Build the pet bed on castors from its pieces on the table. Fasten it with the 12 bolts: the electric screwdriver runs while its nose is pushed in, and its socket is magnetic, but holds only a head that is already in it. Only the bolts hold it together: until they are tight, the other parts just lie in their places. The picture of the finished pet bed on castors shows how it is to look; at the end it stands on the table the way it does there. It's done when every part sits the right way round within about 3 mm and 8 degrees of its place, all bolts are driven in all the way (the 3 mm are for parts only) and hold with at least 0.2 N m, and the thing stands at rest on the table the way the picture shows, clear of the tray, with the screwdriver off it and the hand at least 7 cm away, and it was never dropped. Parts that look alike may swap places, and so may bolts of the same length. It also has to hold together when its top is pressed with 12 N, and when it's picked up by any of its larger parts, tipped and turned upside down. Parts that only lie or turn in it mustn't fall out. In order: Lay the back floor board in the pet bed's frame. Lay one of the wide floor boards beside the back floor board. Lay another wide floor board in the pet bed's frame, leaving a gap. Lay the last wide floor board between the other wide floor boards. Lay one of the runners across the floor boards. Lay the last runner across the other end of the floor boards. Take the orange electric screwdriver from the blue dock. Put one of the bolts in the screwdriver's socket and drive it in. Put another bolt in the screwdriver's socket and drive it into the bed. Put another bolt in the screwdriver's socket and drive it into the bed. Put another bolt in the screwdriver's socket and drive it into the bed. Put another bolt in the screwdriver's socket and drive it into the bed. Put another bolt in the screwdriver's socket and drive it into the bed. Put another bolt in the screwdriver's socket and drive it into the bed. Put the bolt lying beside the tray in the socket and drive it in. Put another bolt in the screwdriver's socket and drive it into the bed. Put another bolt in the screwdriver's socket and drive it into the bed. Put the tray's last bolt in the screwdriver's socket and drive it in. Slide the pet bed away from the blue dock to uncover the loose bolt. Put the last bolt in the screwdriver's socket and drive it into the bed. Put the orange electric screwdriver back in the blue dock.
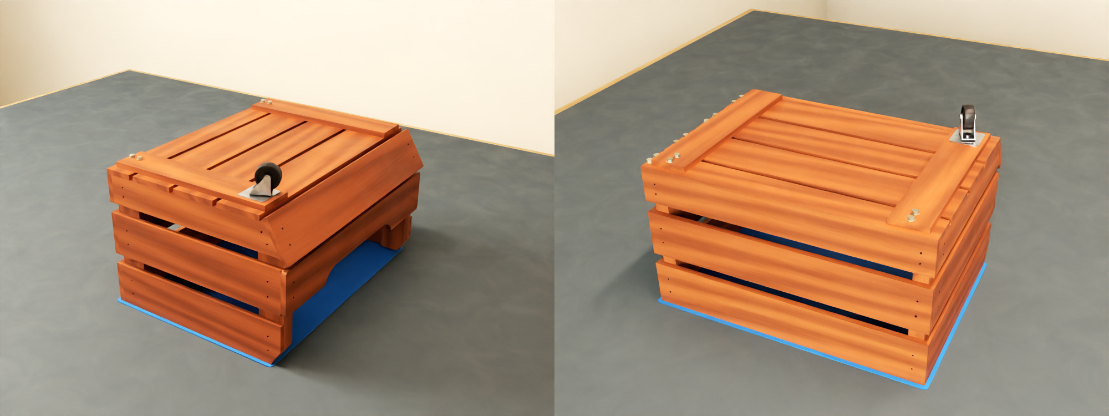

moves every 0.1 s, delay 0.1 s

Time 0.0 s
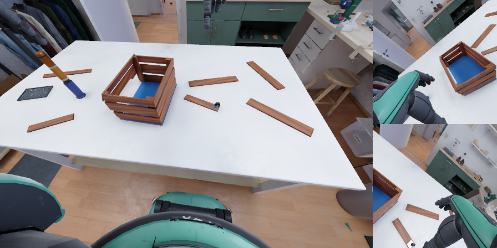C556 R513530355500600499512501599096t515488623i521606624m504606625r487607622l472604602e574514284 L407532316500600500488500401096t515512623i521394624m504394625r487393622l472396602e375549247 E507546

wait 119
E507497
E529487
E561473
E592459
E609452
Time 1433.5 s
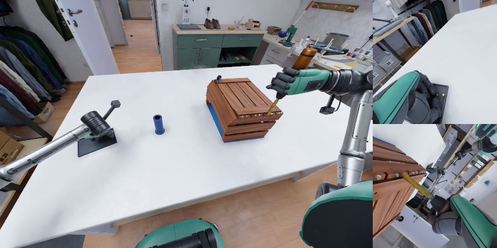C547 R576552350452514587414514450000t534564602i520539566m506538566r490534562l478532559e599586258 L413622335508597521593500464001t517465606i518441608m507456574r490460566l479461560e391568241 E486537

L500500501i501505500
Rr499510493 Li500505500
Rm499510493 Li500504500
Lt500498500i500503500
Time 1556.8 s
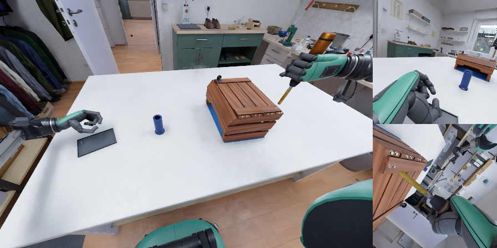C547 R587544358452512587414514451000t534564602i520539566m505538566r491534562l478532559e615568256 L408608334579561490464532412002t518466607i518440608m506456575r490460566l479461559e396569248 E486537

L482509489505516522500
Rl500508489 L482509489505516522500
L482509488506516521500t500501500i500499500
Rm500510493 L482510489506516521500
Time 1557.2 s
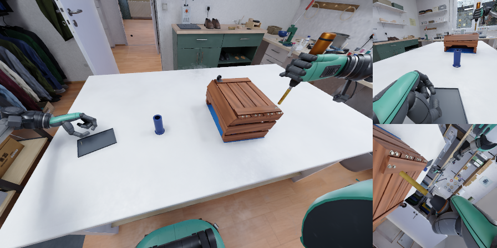C547 R587544358452512587414514451000t534564602i520539566m505537566r491534562l478532559e614568256 L400613329553583480437523426002t518466607i518440608m506456575r490460566l479461559e396562252 E486537

Rr499510492 L482510489506515521500
L484510489505515520500
L486508490504513517500
L490506493504509512500
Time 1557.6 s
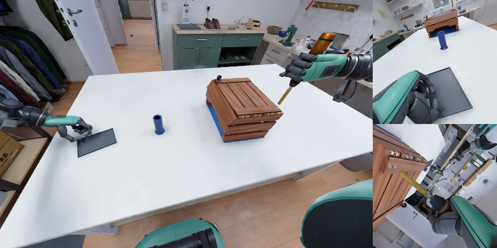C547 R587544358452512587414514451000t534564602i520539566m506537566r491534562l478532559e614568256 L391617325522595479418506443004t517467607i518439608m506456575r490460566l479461559e393561249 E486537

L494503496502505507500
L498501498501502503500
Ri501508491
hold
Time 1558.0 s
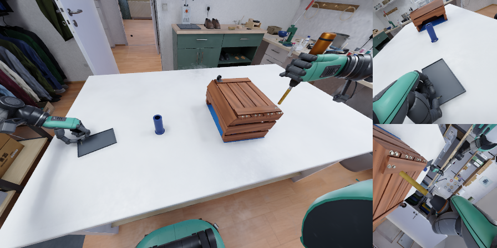C547 R587544358452512587414514451000t534564602i520539566m506537566r491534562l478532559e614568256 L389619323511598481414500449004t517467607i518439608m506456575r490460566l479461559e391561247 E486537

hold
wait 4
L500501500
L500502500
L500504500
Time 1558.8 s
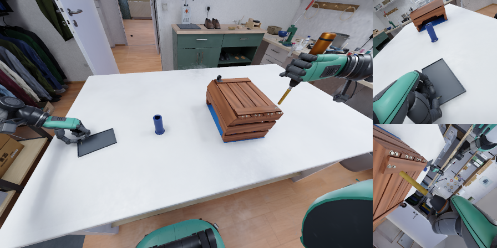C547 R587544358452512587414514451000t534564602i520539566m506538566r491534562l478532559e614567256 L389619324512598481414500449004t517467607i518439608m506456575r490460566l479461559e392561248 E486537

L499504500
L500504500
L501503500
L503502501
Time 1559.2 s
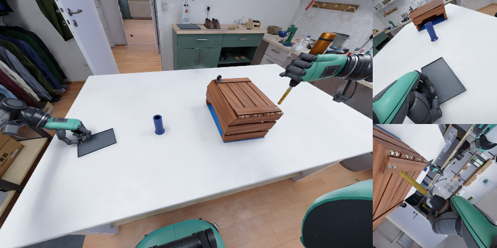C547 R587544358452512587414514451000t534564602i520539566m506538566r491534562l478532559e614567256 L389621324512598481414500449004t517466606i518439608m506456575r490460566l479461559e392562248 E486537

L504501502
Rl499508490 L505501502
L504501502
L503500502
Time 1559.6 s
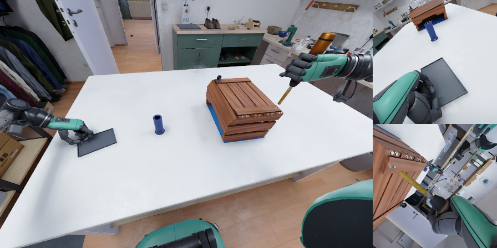C547 R587544358452512587414514451000t534564602i520539566m506538566r491534562l478532559e614567256 L391621325512598481414500449004t518467606i518439608m506456575r490460566l479461559e393562249 E486537

L503500502
L504500502
Ri500508491l500508489 L504500502
L504500502
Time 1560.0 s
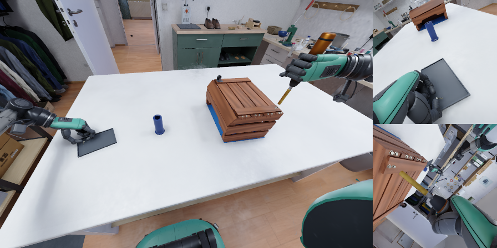C547 R587544358452512587414514451000t534564602i520539566m506538566r491534562l478532559e614568256 L392622326512598481414500449004t518467606i518439608m506456575r490460566l479461559e393563249 E486537

L504500502
L505500502
L504499502
L503497501
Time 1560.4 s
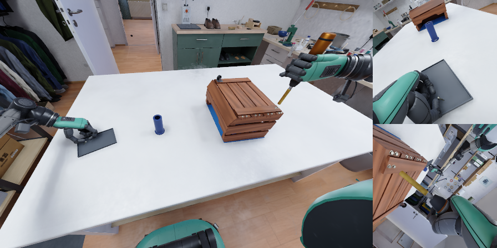C547 R587544358452512587414514451000t534564602i520539566m506538566r491534562l478532559e614568256 L394622327512598481414500449004t518467606i518439608m506456575r490460566l479461559e394563250 E486537

L501495501
L499493502
L497491505t500499500i500501500
L494489510t500497499i500503499m500500499r500500499
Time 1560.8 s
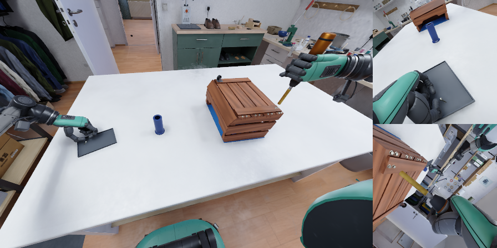C547 R587544358452512587414514451000t534564602i520539566m506538566r491534562l478532559e615568256 L394619328512598481414500449004t518467606i518439608m506456575r490460566l479461559e394562251 E486537

L492488513t501494497i501505497m500500497r500500497l500500497
L492489514t501493496i501507496l501500497
Rm499510493 L493491511t501494497m500500497r500500497
L496494506t500497499i500503499m500500497r500500497l501499497
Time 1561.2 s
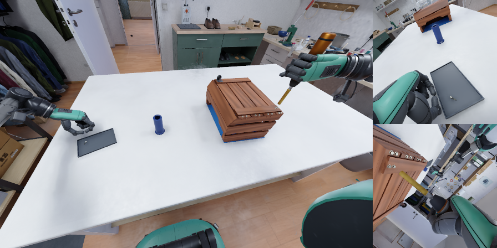C547 R587544358452512587414514451000t534564602i520539566m505538566r491534562l478532559e615568256 L391615333512597481414501449000t518460603i519446605m507456571r490460563l479461557e402553263 E486537

Lt499505503i499495503m500500502r500500502l500500503
Lm500500502r500500502l499500503
Ri501507490 Ll499500503
Rl501508488 Lm500500502r500500502l500500502
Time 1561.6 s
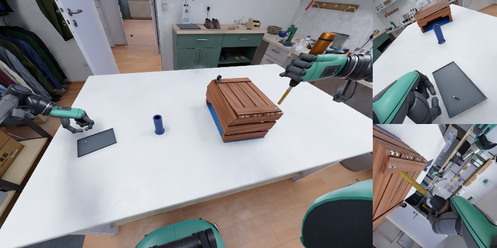C547 R587544358452512587414514451000t534564602i520539566m505538567r491534562l478532559e615568256 L390614334512598481414501449000t517464606i518442607m507457572r490460564l478461559e405551265 E486537

Rm500509492 Lr500500502
hold
Rr498510493 L500499499
hold
hold
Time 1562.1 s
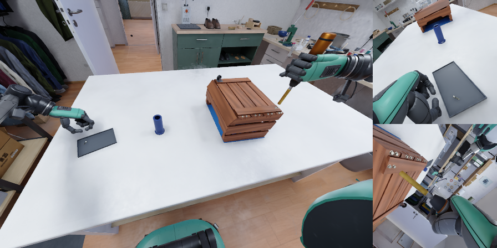C547 R587544358452512587414514451000t534564602i520539566m505537566r490534562l478532559e614568256 L390614334512598481414500449001t517465606i518441608m507457574r490460566l479461560e404551264 E486537

hold
Rm500510493l500508489
hold
hold
Rr499510492
hold
hold
hold
hold
Ri500508491
hold
hold
hold
Rr499510493
hold
hold
hold
hold
hold
Rl499508489
hold
Ri501508491
Rr499510492
hold
Rl500508489
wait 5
Rl500508489
hold
hold
hold
hold
Rm499510493
L500498500
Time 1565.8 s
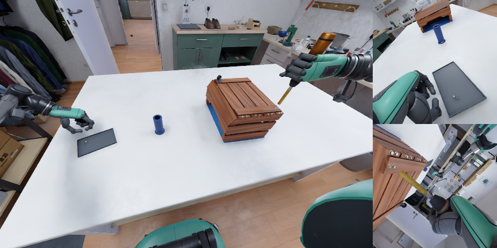C547 R587544358452512587414514451000t534564602i520539566m505538566r491534562l478532559e614568256 L390614334512598481414500449001t517465606i518441608m507457574r490460566l479461560e404551264 E486537

L500496500
L499494500500496500500
L499493499500491500500
L498494498500482500500e467518460
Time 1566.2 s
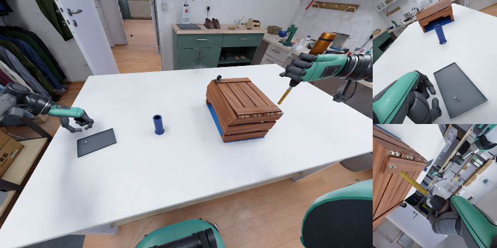C547 R587544358452512587414514451000t534564602i520539566m505538566r491534562l478532559e614567256 L390612334512598482417500444001t517465606i518441608m507457574r490460566l479461560e398555259 E486537

L499497497500474500500
L499499496500468499500
L499499496501466499500
Rm500510493 L499499496501465499500
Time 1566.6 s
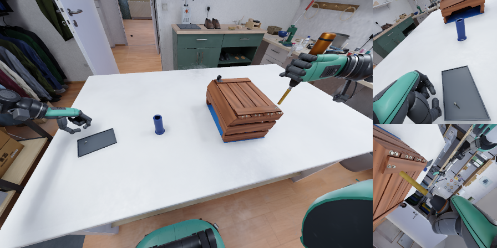C547 R587544358452512587414514451000t534564602i520539566m505538566r491534562l478532559e615567256 L390611333519598488447500415001t517465606i518441608m507457574r490460566l479461560e386561239 E486537

Rl501508489 L500500497501465499500
L500500497501465499500
L500500497500465500500e487489472
L500499496500465500500
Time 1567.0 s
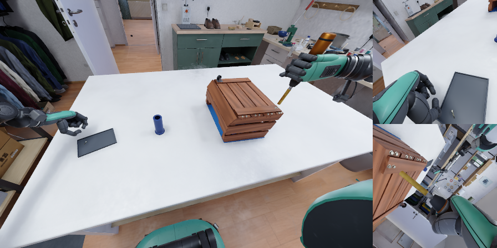C547 R587544358452512587414514451000t534564602i520539566m505538566r491534562l478532559e615568256 L390612332522598499495500400001t517465606i518441608m507457574r490460566l479461560e380559225 E486537

L501499495500465499500
L501500492500465499500
Rm500509492l500508489 L501500490500465500500
Ri500507490 L501500486500465500500
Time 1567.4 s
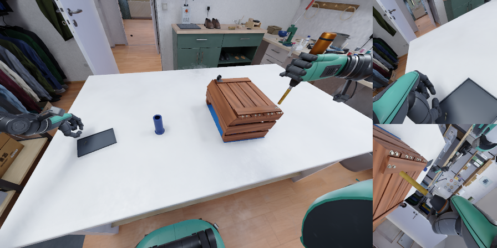C547 R587544358452512587414514451000t534564602i520539566m505538566r491534562l478532559e615567256 L390611329520597510543500410001t517465606i518441608m507457574r490460566l479461560e377557218 E486537

L500500483500465500500
L500501480500465500500
L501503477500466500500
Rm500510493 L501506478500471500500
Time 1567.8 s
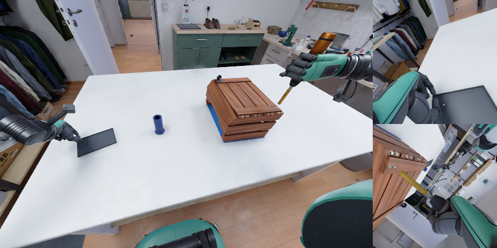C547 R587544358452512587414514451000t534564602i520539566m506537566r491534562l478532559e615567256 L391612322513597519581501441001t517465606i518441608m507457574r490460566l479461560e378558216 E486537

L500509483499478500500
L500510490499487500500
L500508496499494500500
L500505499
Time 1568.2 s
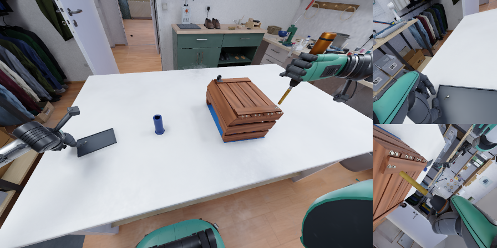C547 R587544358452512587414514451000t534564602i520539566m506537566r491534562l478532559e615567256 L391615317509597522592501460001t517465606i518441608m507457574r490460566l479461560e379561216 E486537

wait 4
Rl499508489
hold
Ri501508491
hold
hold
Rl500508489
hold
hold
hold
Rm499510493
hold
hold
hold
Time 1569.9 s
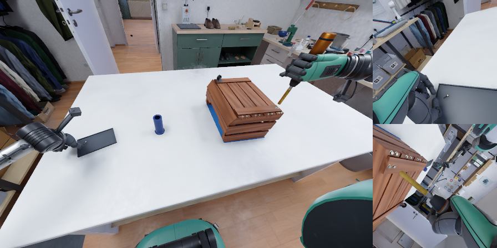C547 R587544358452512587414514451000t534564602i520539566m505538566r491534562l478532559e614567256 L391616317509597521592500460001t517465606i518441608m507457574r490460566l479461560e379561217 E486537

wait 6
Ri500508491m500510493l501508489
hold
hold
Rl500508489
hold
hold
L501501501500499500500
L502503504500497501500
L504506506501495503500
L506508508502494504500
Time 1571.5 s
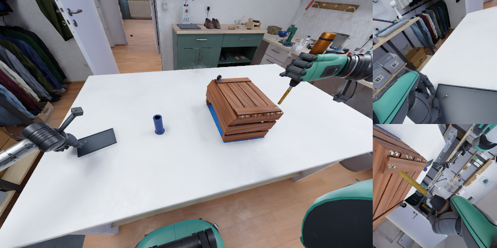C547 R587544358452512587414514451000t534564602i520539566m505538566r491534562l478532559e615567256 L391617319506597522593502464001t517465606i518441608m507457574r490460566l479461560e380564219 E486537

L505508507501494503500
Rm500509492 L503506505501495502500
L502505503
L501505501500499501500
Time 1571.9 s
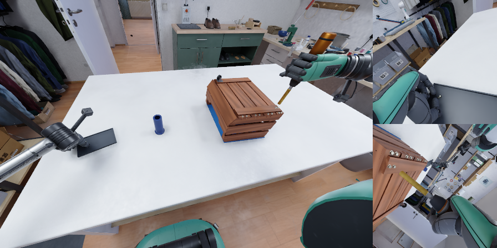C547 R587544358452512587414514451000t534564602i520539566m506537566r491534562l478532559e614567256 L393620321502597523595506470001t517465606i518441608m507457574r490460566l479461560e383568223 E486537

L500504500
L500503500
Ri501507490 L500502500
Le499497500
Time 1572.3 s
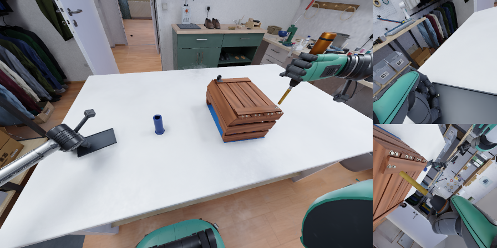C547 R587544358452512587414514451000t534564602i520539566m506537566r491534562l478532559e615567256 L393622321501597523595506470001t517465606i518441608m507457574r490460566l479461560e384569223 E486537

Rm500510493
Lt500500501
hold
hold
hold
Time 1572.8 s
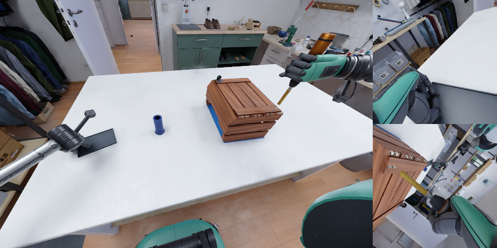C547 R587544358452512587414514451000t534564602i520539566m506537566r491534562l478532559e614568256 L393622321501597523595506470000t518464606i518441608m507457574r490460566l479461560e383568224 E486537

hold
Rl499508489 L500501499
Lt500501500
L500502499
Lt500502501
hold
Ri500508491l500508489
Lt499502502
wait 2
Rm499510493 Lt499503502
hold
Rr498510492
L500501500t499499501i500503500
L500500500t499497501i500505501
hold
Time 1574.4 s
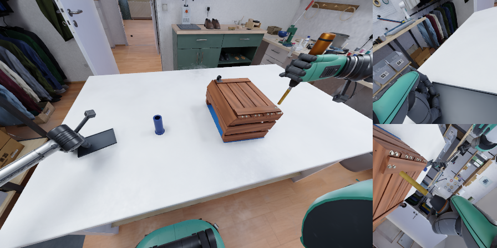C547 R587544358452512587414514451000t534564602i520539566m505538566r490534562l478532559e614568256 L393622321501597523595506470000t518464606i518442608m507457574r490460566l479461560e383568224 E486537

Lt500497500i501505500
Lt500497500i501504499
Ri501508491r499510492 Lt500497500
Lt500501500i500501499
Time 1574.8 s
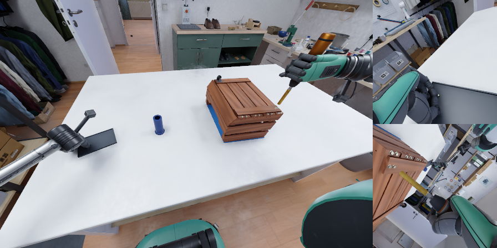C547 R587544358452512587414514451000t534564602i520539566m505538566r490534562l478532559e614568256 L393622321501597523595506470000t517460606i519447608m507457574r490460566l479461560e383568224 E486537

Rl501508489 Lt500499499i500503498m500500499r500500499l500500499
Rm500510493 Lt501498498i501504497m500500497r500500497l500500497
Ll501500497
Lm500500497r500500497
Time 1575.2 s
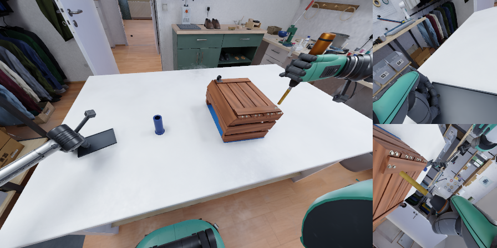C547 R587544358452512587414514451000t534564602i520539566m505538566r490534562l478532559e614568256 L393622321501597523595506470000t518461606i519448608m507457572r490460564l479461558e383568224 E486537

Li500504498m500500497r500500497l501499497
Lm500500497
Rl500508489 Lm500500497r500500497
Rr499510492 L499501499m500500497r500499497l500500498
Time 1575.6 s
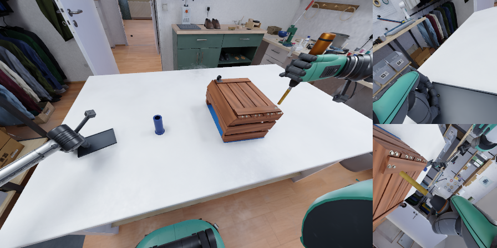C547 R587544358452512587414514451000t534564602i520539566m505538566r490534562l478532559e614568256 L393622321501597523595506470000t518461606i519448608m507456569r490460561l479460555e383568224 E486537

Rm500509492 Lm500500497
Ll500499498
L500501500m500499498r500499499
Ll500499499
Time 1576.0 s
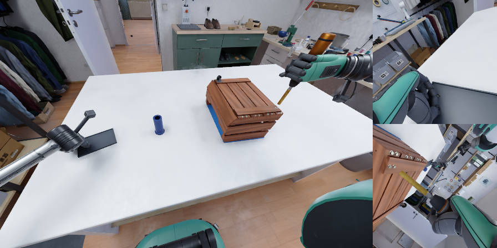C547 R587544358452512587414514451000t534564602i520539566m506537566r491534562l478532559e614568256 L393622321501597523595506470000t518461606i519448608m507456565r490459558l479459553e383568224 E486537

Le521537489
hold
Rm500510493 Lt500496498
Lt499497499
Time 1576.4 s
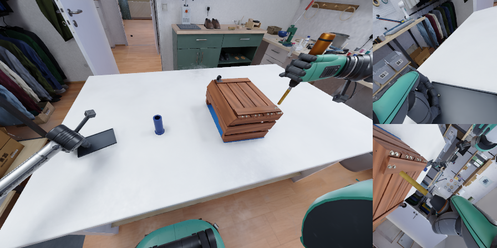C547 R587544358452512587414514451000t534564602i520539566m506537566r491534562l478532559e614568256 L393622321501597523595506470000t518461606i519448608m507455564r490458558l479459552e388577221 E486537

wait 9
Rl499508489
hold
hold
Ri500507490r499510493
hold
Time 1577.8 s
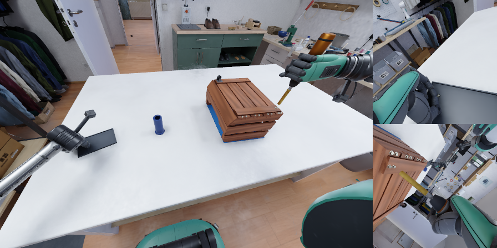C547 R587544358452512587414514451000t534564602i520539566m505538566r491534562l478532559e614568256 L393622321501597523595506470000t518461606i519448608m507455564r490458558l479459552e389577221 E486537

Rl500508489
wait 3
Rm499510493
Rr499510492
hold
hold
R498499500
R492497502499499501500i501508491 L499499500
R484496504499499502500 L499498500t499497498
R472494508499498504500 L500493500
R461493511499497505500e495501511 L502488500500501499500
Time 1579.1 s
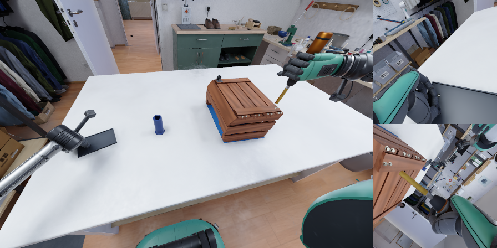C547 R583543359451511586414512450000t534564602i520539566m505538566r491534562l478532559e613568258 L393622321501597523595506470000t518461606i519448608m507455564r490458558l479459552e388577221 E486537

R454490513499496506500 L509486503500503496500
R452490513499496506500l501508489 L518487507500507493500
R452490514499496507500m500510492e488502520 L529491512499511488500
R452491514499496507500 L538496515499514484500
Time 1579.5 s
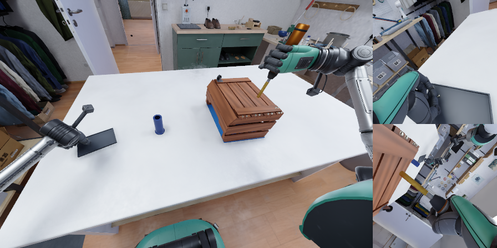C547 R564539365446508584416504445000t534564602i520539566m505538566r491534562l478532559e609568266 L399616323509597522593499464000t517461606i519448608m507455564r490458558l479459552e389577223 E486537

R453490515499496507500l500508489 L543498518499516482500
R453489514499496506500 L544499518499517482500e509504514
R452489512499497505500 L542497518501517482500
R451489508499497504500 L540494516503516482500
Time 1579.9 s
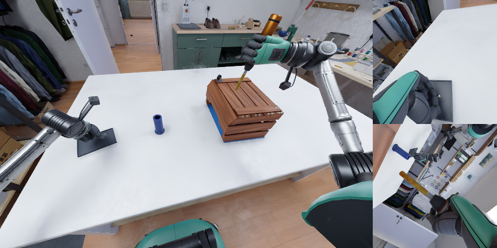C547 R544535371440503580420495440000t534564602i520539566m505537566r491534562l478532559e601570276 L417616330537591515579477444000t517461606i519448608m507455564r490458558l479459552e392579228 E486537

R450489503498497502500e482499518 L537490515506515481500
R449489500498497500500 L534486514508515480500
R449489497499498498500 L533484513510514480500
R450490496499498498500m500510493e484495516 L531483513511513481500
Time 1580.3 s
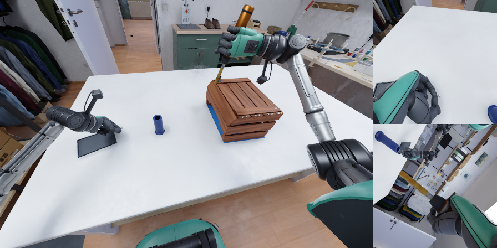C547 R523532373437504578422492437000t534564602i520539566m505537566r491534562l478532559e593569284 L434611336563577511557464426000t517461606i519448608m507455564r490458558l479459552e396582231 E486537

R450489496499498498500 L528483512512512481500
R450489496498498498500 L523483511513510481500
R449489496498497498500l500507489 L515483510515506480500
R449489496499498497500e477489518 L509483510516503480500
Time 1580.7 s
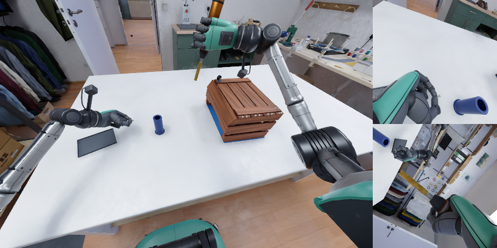C547 R502528371435507576424494435000t534564602i520539566m506538566r491534562l478532559e584566291 L446603342583555510534466412000t517461606i519448608m507455564r490458558l479459552e400586231 E486537

R449492496499499497500 L504483509517501481500
R450495495499500497500 L503483508517500482500t500497499
R450502494498502495500 L498487507517497482500
R451508494498505493500 L492493505516494483500
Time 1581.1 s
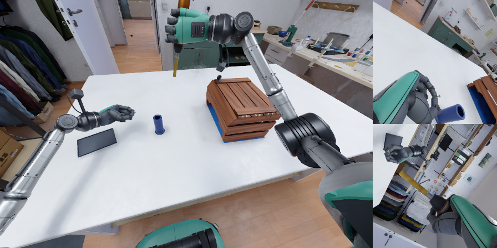C547 R481526370434511575425496434000t534564602i520539566m506538566r491534562l478532559e574562297 L448594346594527519525480405000t517461606i519448608m507455564r490458558l479459552e407592229 E486537

R451512493499507493500e482489509 L485499503516490483500
R451513493499508493500 L480503501515487484500
R452515493499509493500 L478505500514486484500
R452517492500509493500r498510492 L480503500512486486500
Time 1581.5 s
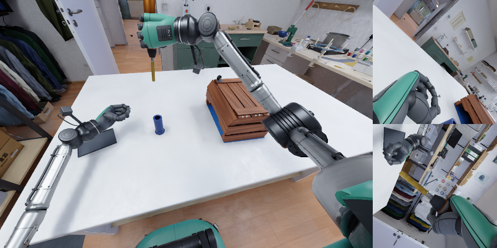C547 R461532368444518581418503442000t534564602i520539566m506538566r491534562l478532559e565558301 L441593348593499536536494407000t517461606i519448608m507455564r490458558l479459552e420600224 E486537

R454521492502511494500 L485499500509489489500e525510497
R456525491503513496500 L491493500506493493500
R458528490505515497500 L496490500504497496500
R461529490506516499500i500508490 L499489500
